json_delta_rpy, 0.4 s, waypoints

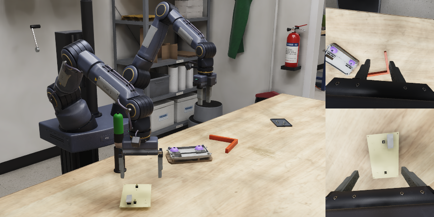R 607 -277 80, 0 1 -100, -72 -70 -1, 110. L 431 270 183, -1 0 -100, -1 100 0, 48. Base. Camera 1476 -1071 644, -67 69 -28, 72 70 0

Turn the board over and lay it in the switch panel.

{"right": {"position": {"x": 0.0, "y": 1.2, "z": 0.3}, "rotation": {"roll": -0.2, "pitch": 0.0, "yaw": 0.0}}, "left": {"position": {"x": 0.0, "y": 1.3, "z": -0.4}, "rotation": {"roll": -0.2, "pitch": 0.0, "yaw": 0.0}}, "base": {"forward": -0.1, "left": -28.5, "turn_left": 0.0}}
